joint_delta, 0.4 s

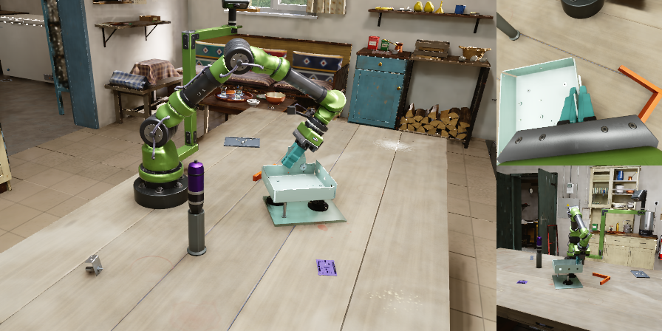R joints -14 41 21 81 -53 117 -35, 340 163 882, -46 -32 -83, -57 82 -1, 6. Camera 668 -895 1361, -36 84 -41, 91 41 4

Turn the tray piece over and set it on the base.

R495511497504504479525494
